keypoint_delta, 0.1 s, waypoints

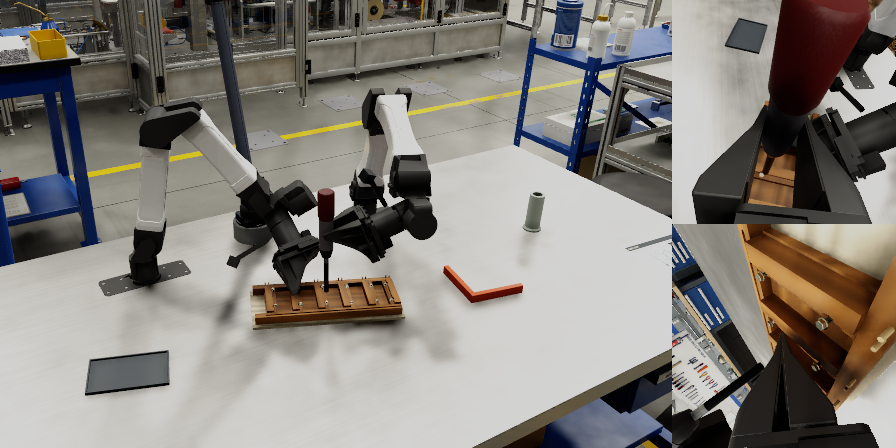R -72 828 1233, 47 57 -67, -20 81 55, 0. L -1 672 1211, -89 38 -23, -25 0 97, 29. Camera 873, 1 48 88, 100 -2 0

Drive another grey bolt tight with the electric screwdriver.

R500499498500502503500502504 L499505500502500490497501509
